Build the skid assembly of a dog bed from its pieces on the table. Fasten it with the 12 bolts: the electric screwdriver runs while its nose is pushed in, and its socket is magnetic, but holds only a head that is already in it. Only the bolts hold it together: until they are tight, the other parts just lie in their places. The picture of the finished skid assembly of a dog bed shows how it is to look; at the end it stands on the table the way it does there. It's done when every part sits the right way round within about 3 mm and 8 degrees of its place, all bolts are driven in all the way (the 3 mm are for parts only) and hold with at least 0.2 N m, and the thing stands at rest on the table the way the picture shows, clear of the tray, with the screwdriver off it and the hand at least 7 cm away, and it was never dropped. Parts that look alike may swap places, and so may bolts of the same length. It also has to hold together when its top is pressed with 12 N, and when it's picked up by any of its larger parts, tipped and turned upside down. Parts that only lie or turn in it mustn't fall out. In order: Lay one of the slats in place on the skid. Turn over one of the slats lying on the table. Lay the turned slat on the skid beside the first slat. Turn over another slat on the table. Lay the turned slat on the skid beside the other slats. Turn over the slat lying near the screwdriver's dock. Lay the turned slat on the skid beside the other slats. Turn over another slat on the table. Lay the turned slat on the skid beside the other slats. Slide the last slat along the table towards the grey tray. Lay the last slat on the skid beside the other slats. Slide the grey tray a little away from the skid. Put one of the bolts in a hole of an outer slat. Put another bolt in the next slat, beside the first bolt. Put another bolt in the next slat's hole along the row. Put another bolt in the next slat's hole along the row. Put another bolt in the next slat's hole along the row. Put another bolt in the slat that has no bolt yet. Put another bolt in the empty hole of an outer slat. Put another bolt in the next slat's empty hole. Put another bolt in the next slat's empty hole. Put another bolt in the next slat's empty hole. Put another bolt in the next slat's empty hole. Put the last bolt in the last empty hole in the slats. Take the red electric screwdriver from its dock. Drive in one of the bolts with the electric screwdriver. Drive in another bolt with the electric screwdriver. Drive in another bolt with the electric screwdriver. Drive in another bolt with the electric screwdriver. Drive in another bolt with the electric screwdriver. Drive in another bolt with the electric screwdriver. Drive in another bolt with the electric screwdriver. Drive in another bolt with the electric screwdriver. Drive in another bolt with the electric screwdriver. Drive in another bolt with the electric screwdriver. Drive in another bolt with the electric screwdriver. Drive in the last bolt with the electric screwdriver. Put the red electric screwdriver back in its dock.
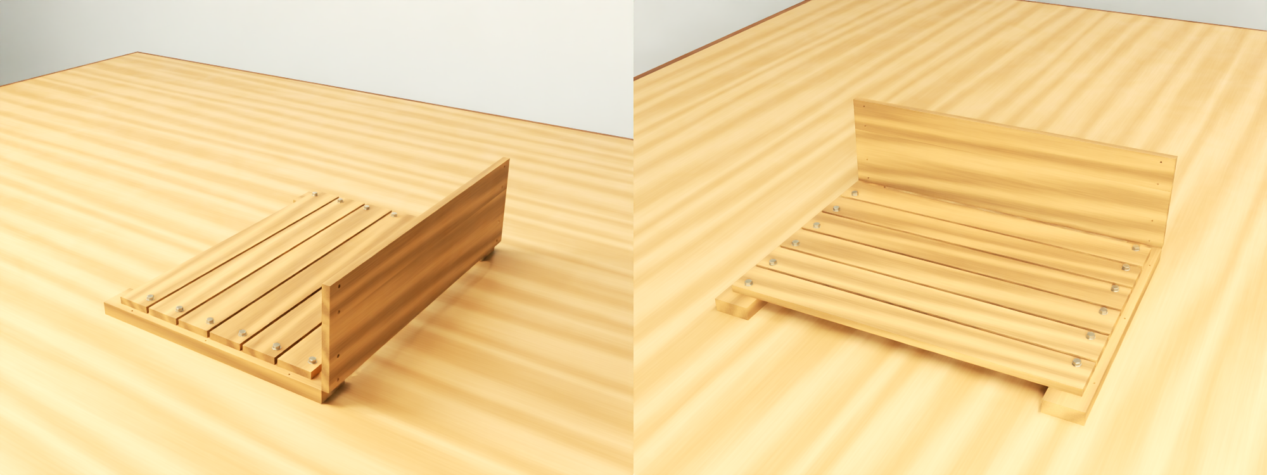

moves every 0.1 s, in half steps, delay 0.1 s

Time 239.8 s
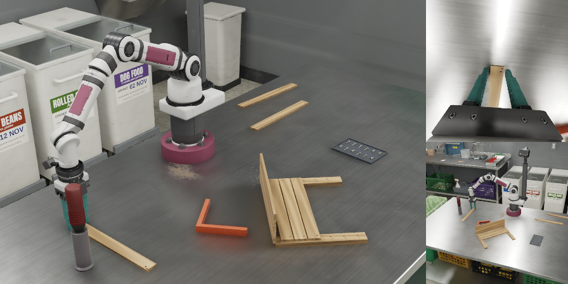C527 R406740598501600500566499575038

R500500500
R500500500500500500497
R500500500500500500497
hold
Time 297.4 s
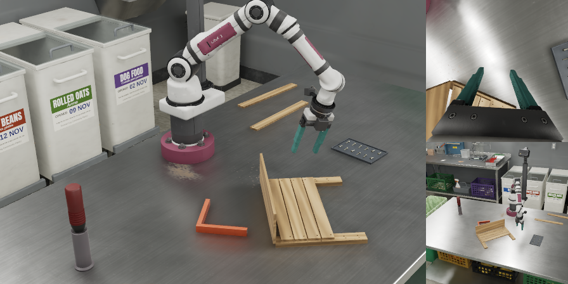C527 R562728676475595516593520530060

R505496613508480498500
R502498614508482498500
R498500616508482498500
R494500616509484496500
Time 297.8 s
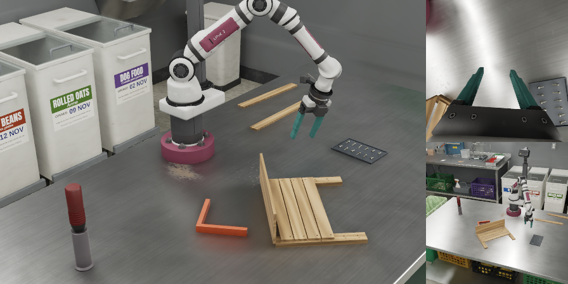C527 R564728699473595517588517544060

R486498614509484496500
R480498613508486498500
R474498611510486499500
R468500609510486499500
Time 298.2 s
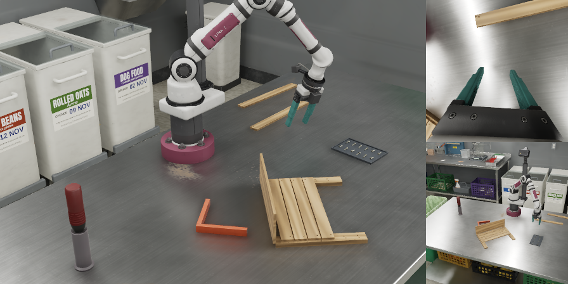C527 R561727722474595517583513554060

R467500608511484497500
R468500609509484496500
R468500609509484496500
R469500611510486494500
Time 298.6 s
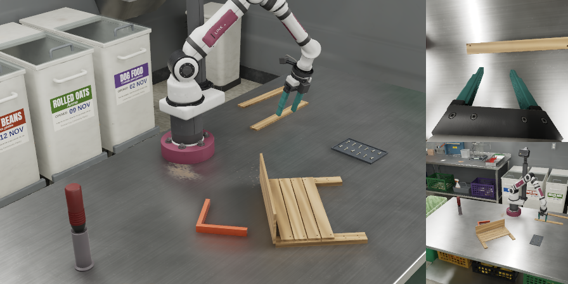C527 R555727745474595519576508564060

R471504603512488495500
R472512590511488497500
R482522561508492498500
R490530529
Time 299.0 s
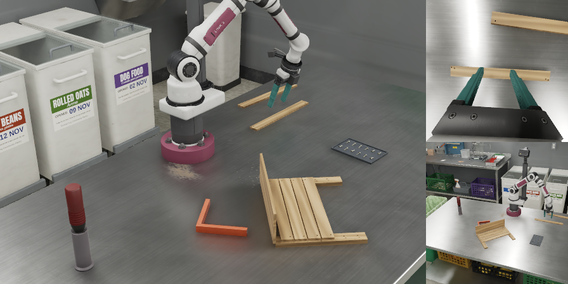C527 R548728766475594522570502572060

R498526508
R499514502
hold
hold
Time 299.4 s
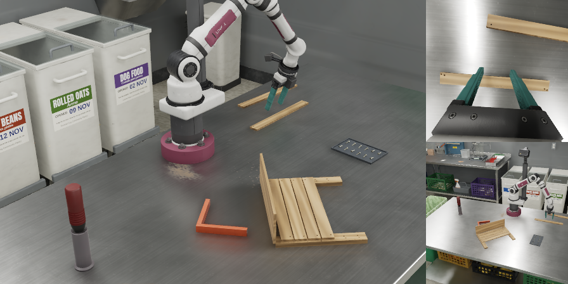C527 R547733769475594523569501573060

hold
hold
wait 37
R500504500
R500510500
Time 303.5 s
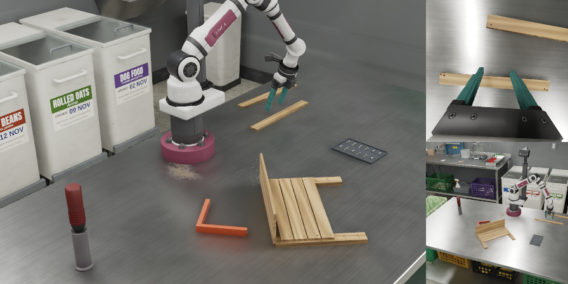C527 R547733769475594523569500572060

R500516500
R500520500
R500520500
R500518500
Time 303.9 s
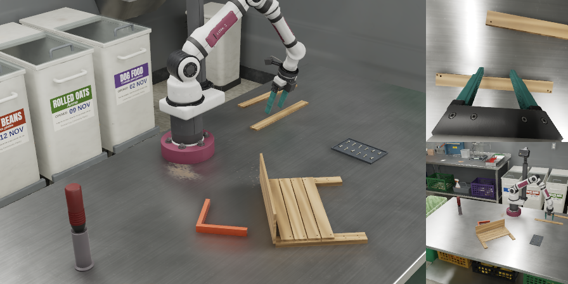C527 R547737769475594523569501572060

R504512498
R509504492
R515500486
R523500481
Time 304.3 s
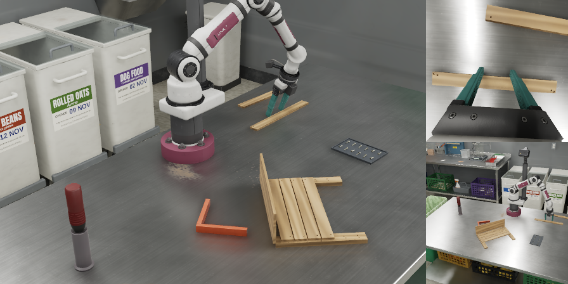C527 R548739768475594523569500572060

R526500478
R524500477
R521500480
R515500486
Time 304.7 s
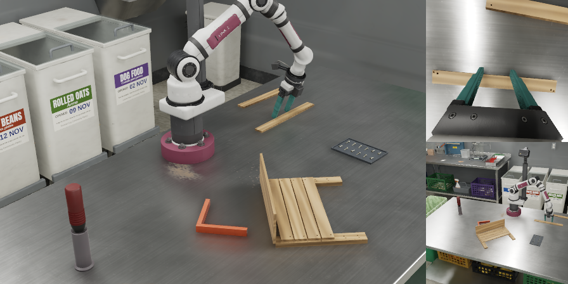C527 R553739764475594524569500572060

R510502490
hold
hold
hold
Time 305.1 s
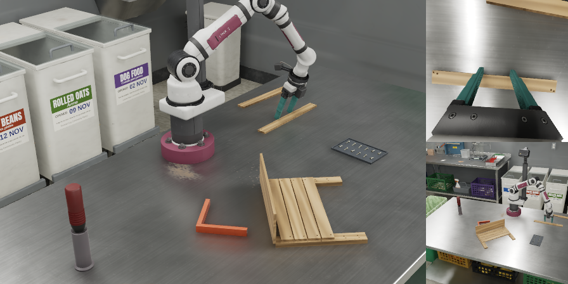C527 R555739762475594523569500572060

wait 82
R499492502
R496476502500498500500
R491466500501494498500
R487472490499482493500
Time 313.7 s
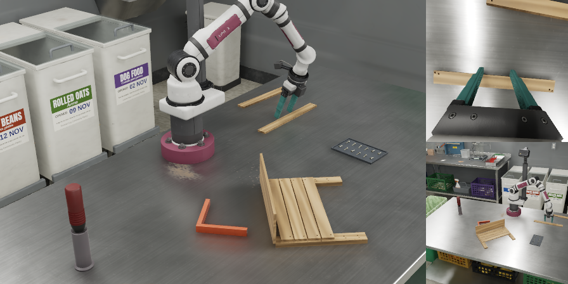C527 R555737762475594523569500573060

R486484480499472490500
R487492474500466488500
R488494473500464488500
R486496472498464487500
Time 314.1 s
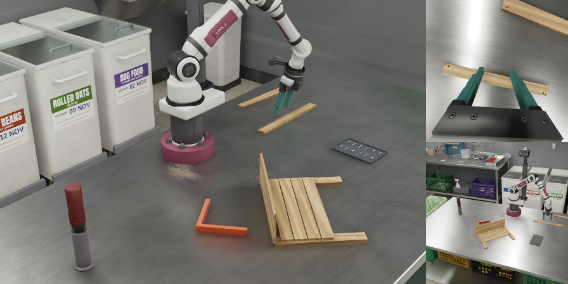C527 R552732759478596519555496584060

R487496474498464487500
R487496474497464489500
R487496474499464490482
R487496474499464490500
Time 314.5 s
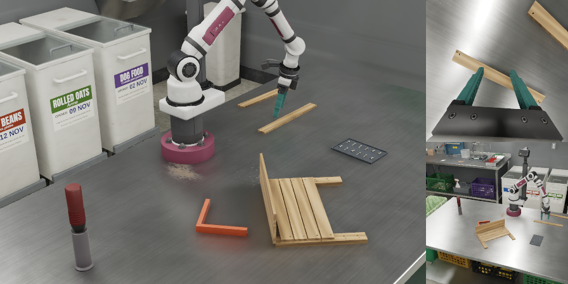C527 R550731754483598514531492595060

R487496474499464490500
R486496476498464492500
R486496476498464492500
R486494476498464492500
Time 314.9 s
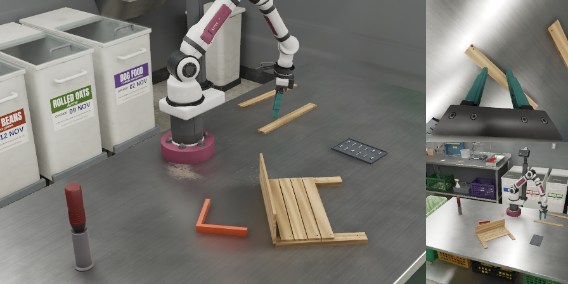C527 R547730749487599509504491600042

R486494476498464492500
R486496476498464492500
R486496476498464492500
R485496478498464492500
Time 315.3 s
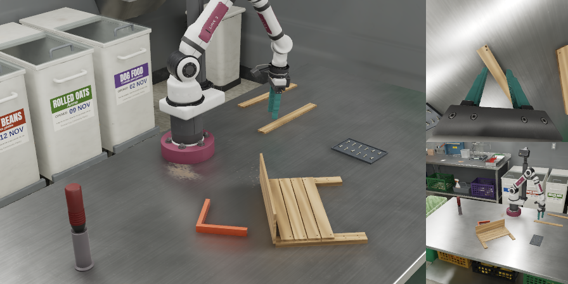C527 R544729744491599506477493597042

R485496478497464494500
R485496478497464494500
R484498479497464494500
R484498479497462494500
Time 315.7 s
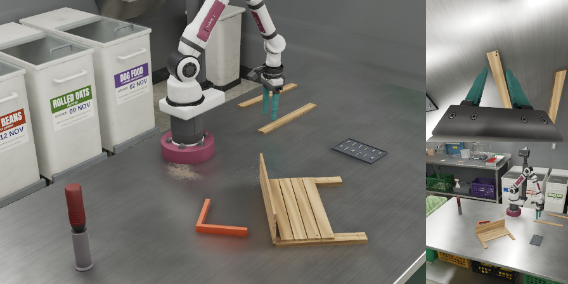C527 R540728739496600503452496588042

R483500481498464496500
R487506483498470496500
R491518488498478496500
R494528494498488499500
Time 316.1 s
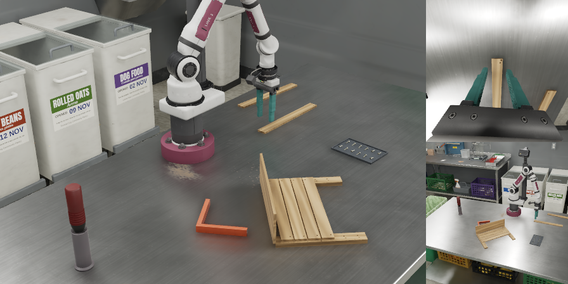C527 R537729735500600501432499573042

R498526499500496500500
R500514500
R500504500
hold
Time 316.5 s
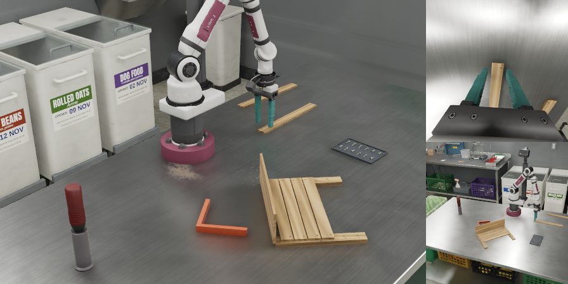C527 R536733735500600500428500569042

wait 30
R500502500
R500508500
R499516502
R499522502
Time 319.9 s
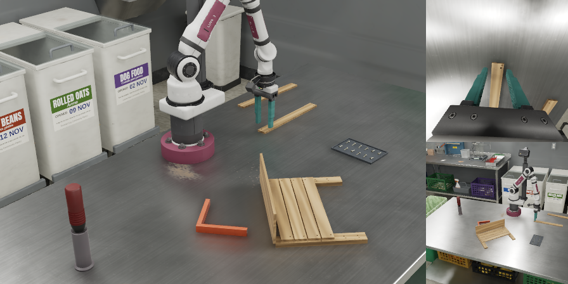C527 R536734735500600500428500569042

R499522502
R500518500
R500514500500498500497
R500508500500500500509
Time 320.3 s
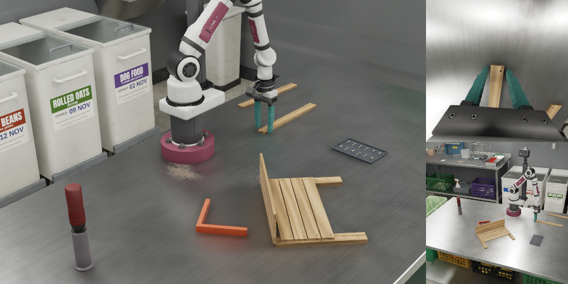C527 R536738735500600500428500569042

hold
R500500500500500500497
hold
hold
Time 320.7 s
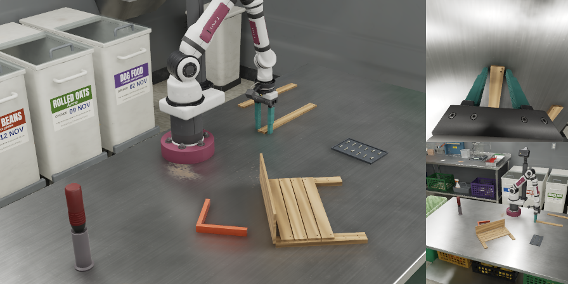C527 R536740735500600500428500569041

R500500500500500500497
hold
R500500500500500500497
hold
